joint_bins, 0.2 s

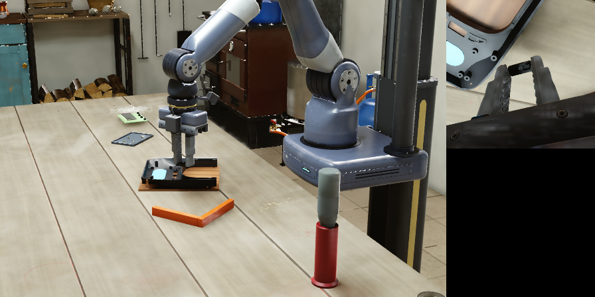R joints -12 38 88 0 54 -20, 506 99 85, 0 0 -100, -54 84 0, 26. Torso joints 430. Base. Camera 966 1583 604, -34 -89 -30, -94 35 -1

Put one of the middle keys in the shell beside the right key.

139 124 129 128 132 168 54 128 128 128 128
